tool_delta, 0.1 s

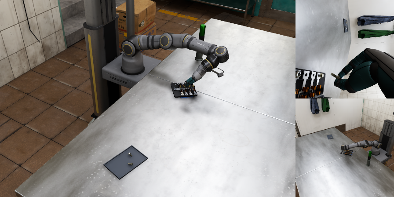R 201 876 1253, -60 78 18, -51 -20 -84, 1, tips 13 28 105, 14 46 106, 6 37 60. Base. Camera 949, 1 61 79, 100 -1 0

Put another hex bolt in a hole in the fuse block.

R502501499492485483499t500502499i500498499m500500501 B500500500
